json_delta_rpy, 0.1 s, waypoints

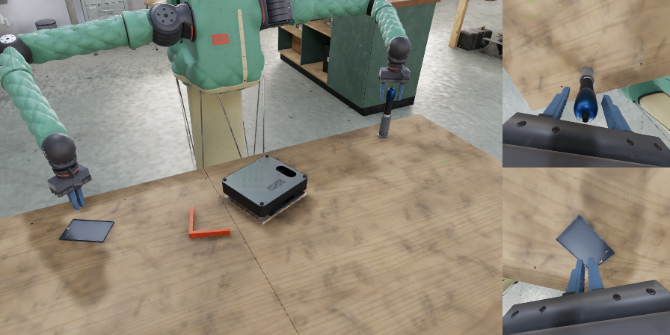R 581 -689 114, 0 0 -100, 50 -86 0, 8. L 488 575 188, 0 1 -100, -50 -86 -1, 60. Camera 1693 -548 913, -76 31 -57, 39 92 -2

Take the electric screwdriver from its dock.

{"right": {"position": {"x": -0.1, "y": 0.1, "z": 0.1}, "rotation": {"roll": 0.5, "pitch": 0.0, "yaw": -0.4}}, "left": {"position": {"x": 0.9, "y": 0.0, "z": -15.1}}}
